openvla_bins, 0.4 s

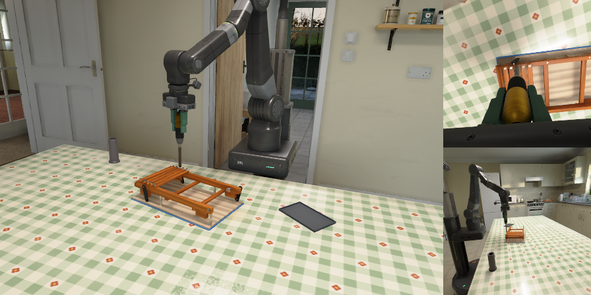R -148 -67 1106, -2 95 31, 81 20 -55, 29. Base. Camera 504, 3 -95 -31

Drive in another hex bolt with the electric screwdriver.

127 126 128 128 128 128 45 128 128 128
